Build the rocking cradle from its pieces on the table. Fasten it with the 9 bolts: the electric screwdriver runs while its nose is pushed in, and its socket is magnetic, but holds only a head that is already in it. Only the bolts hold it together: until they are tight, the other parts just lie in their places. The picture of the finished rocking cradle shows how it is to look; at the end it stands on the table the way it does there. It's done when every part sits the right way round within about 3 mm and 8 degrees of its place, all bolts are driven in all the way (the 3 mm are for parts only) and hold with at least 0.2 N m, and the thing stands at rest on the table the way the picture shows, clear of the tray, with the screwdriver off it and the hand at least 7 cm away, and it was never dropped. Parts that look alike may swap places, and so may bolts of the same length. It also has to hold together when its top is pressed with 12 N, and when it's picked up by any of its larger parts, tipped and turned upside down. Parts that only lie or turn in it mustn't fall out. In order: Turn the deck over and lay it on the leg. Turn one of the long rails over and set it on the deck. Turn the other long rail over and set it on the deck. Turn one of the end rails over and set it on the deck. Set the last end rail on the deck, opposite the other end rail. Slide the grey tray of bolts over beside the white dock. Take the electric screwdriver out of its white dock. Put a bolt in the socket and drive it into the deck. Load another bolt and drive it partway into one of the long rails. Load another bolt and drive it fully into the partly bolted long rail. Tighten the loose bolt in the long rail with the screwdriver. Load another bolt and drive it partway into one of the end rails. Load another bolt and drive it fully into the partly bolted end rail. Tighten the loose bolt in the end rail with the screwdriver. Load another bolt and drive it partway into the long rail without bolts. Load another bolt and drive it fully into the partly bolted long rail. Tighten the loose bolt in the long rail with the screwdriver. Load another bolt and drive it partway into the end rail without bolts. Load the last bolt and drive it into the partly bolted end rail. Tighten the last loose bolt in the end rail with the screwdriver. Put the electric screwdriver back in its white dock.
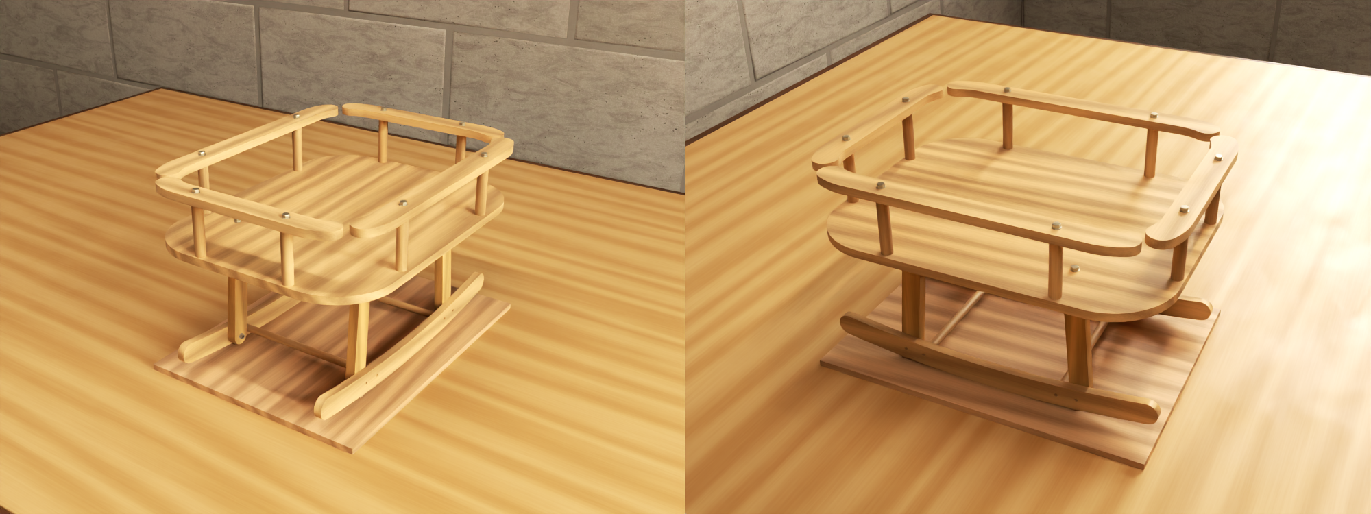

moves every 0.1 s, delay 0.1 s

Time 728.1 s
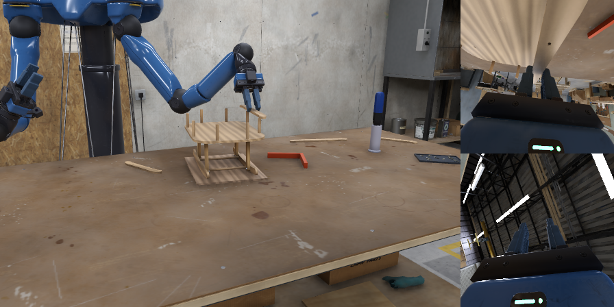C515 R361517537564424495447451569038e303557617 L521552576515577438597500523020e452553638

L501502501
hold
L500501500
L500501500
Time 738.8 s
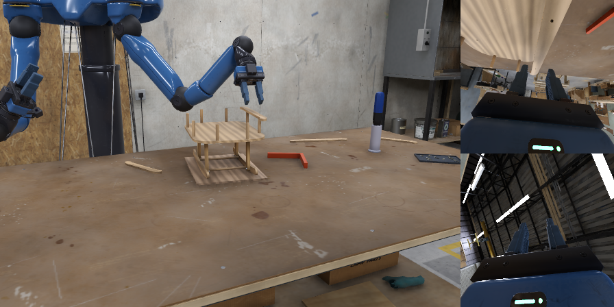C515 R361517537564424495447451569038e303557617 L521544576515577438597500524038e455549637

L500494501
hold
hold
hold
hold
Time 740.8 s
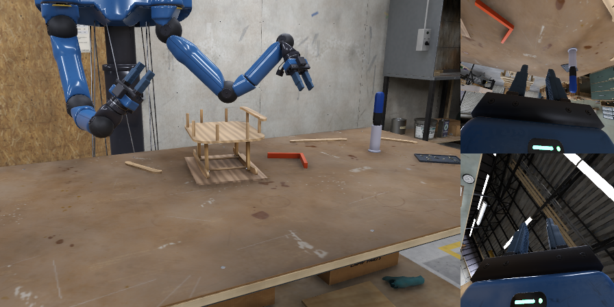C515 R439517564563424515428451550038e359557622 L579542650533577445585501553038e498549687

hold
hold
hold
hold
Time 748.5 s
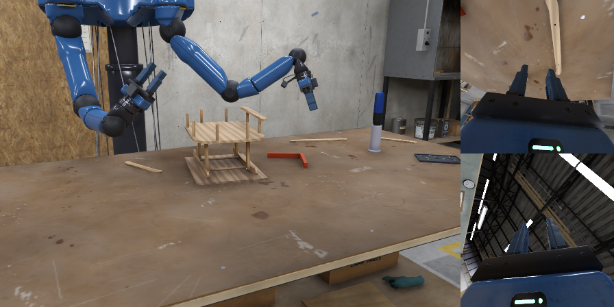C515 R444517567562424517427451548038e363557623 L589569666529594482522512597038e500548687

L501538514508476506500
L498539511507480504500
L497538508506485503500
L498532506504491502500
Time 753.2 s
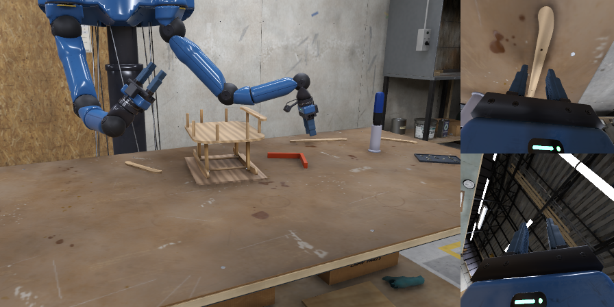C515 R444517567562424517427451548038e363557623 L589596672524597503487500599038e497551685

L500514500
L500508500
hold
hold
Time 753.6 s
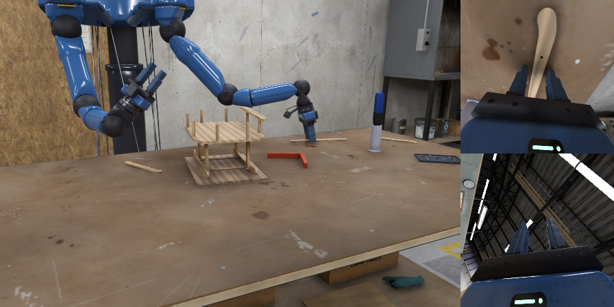C515 R444517567562424517427451548038e363557623 L589601672524597503487500599038e497552685

L500499500500500500462
L500500500
hold
hold
hold
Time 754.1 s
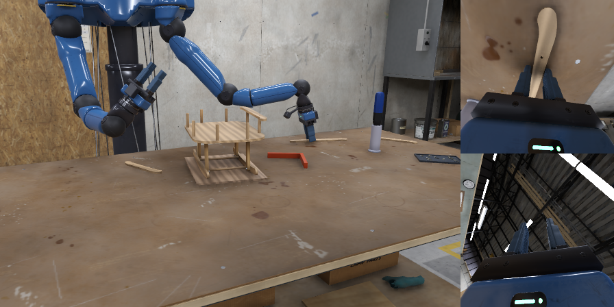C515 R444517567562424517427451548038e363557623 L589601672524597503487500599021e497552685

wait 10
R500499500 L500499500
R501492497498496503500 L500492500
R502483494496490507500 L500483500
R503476489495486513500 L500474496499500499500
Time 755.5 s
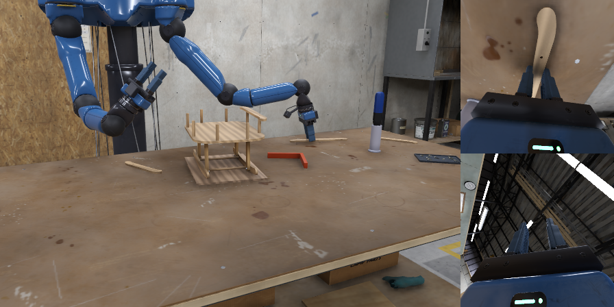C515 R445514566564426521426450546038e364554619 L589598672524597503487500599020e497551685

R503472485494484518500 L499468490498501499500
R501471483495484522500 L496463480495502498500
R498474483497485525500 L493461471492503496500
R495477483499488527500 L490463465491503495500
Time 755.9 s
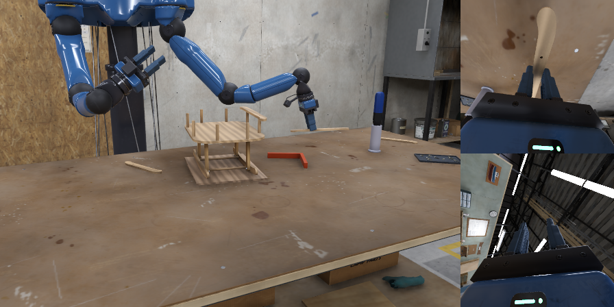C515 R446502559574449543434432533038e365538603 L588583666527596497489506599020e497551683

R494479482500492528500 L488467462490504496500
R496482486501495528500 L485469460490505496500
R500484492503498526500 L483470459489506495500
R507489503502500518500 L479473460489506496500
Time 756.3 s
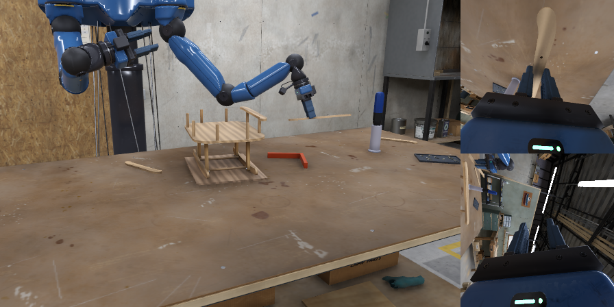C515 R444494552584482552465410526038e365523593 L582569648534592481497521598020e494552679

R512495512501500507500 L475475462489506496500
R511499511 L471475463488507496500
R504500505500500500500 L468474464488507497500
L466475464489508498500
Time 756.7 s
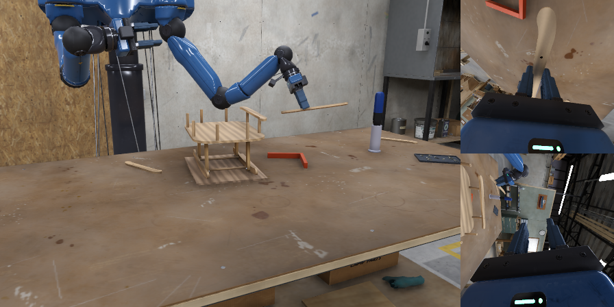C515 R448492556585491552475406524038e367524594 L571557631537585462508538592020e489556676

L465477465489509498500
L465478465489509498500
R500499500 L464478465489509498500
L464478466489509498500
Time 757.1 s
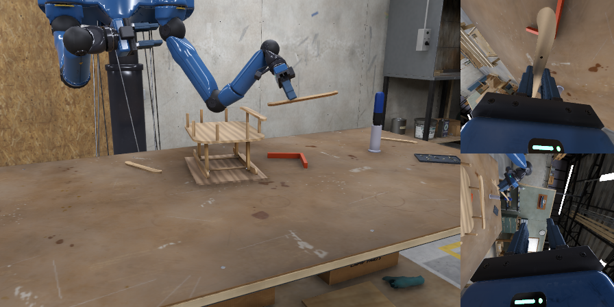C515 R448492556585491552475406525038e367524594 L555547615534576444521552583020e483558673

L464478468489510499500
L462478470489511499500
L459478470489511500500
L459480470489511500500
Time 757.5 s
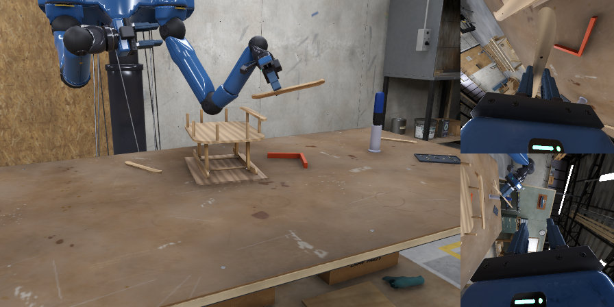C515 R448492556585491552475406525038e367523594 L539537600526564428534564569020e479560670

L461481471489511500500
L459479473489511501500
L456477476489512502500
L453478477489512502500
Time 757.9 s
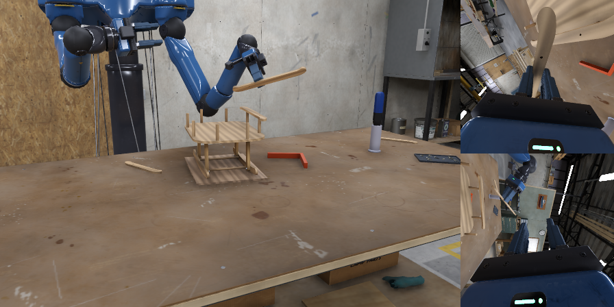C515 R448492556585491552475406525038e367523594 L520528587512551415544574551020e474561667

L451481477489512502500
L451481479489512503500
L452480483489512504500
L453480485489512504500
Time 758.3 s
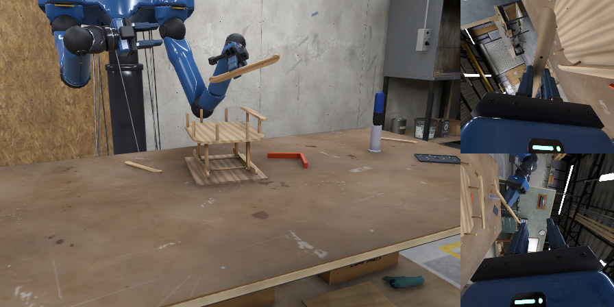C515 R448492556585491552475406525038e367523594 L502520578496538408548582532020e470563665

L454480485489513505500
L453478487489513506500
L452477490490513506500
L451477493490513507500
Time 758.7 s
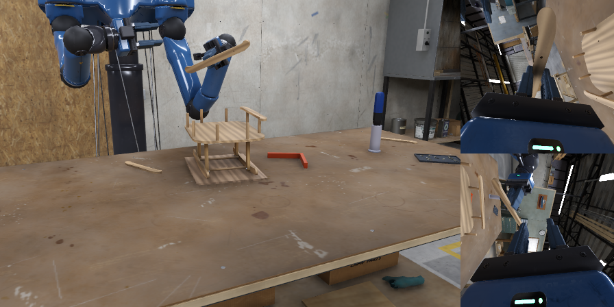C515 R448492556585491552475406525038e367523594 L478510570474519406545589506020e464564662

L450476495489513508500
L451477497490512509500
L454479499491512509500
L464483501493510507500
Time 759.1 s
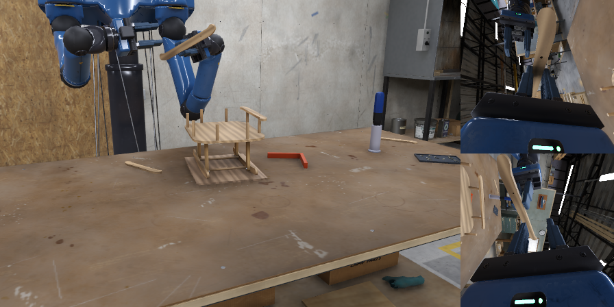C515 R448492556585491552475406525038e367523594 L456500567455501411533593484020e458565660

L476487501495508506500
L487492501
L496497501499501501500
hold
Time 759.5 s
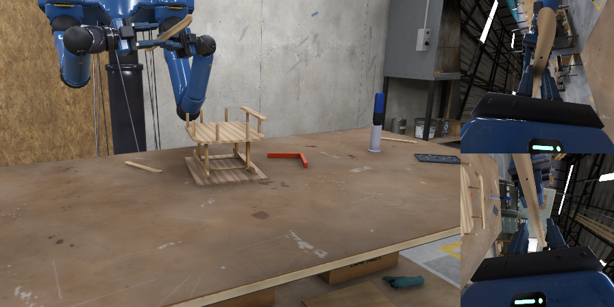C515 R448492556585491552475406525038e367523594 L446495567447492416524594476020e456565659

hold
L500500500
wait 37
R502500503
R505500506501499500500
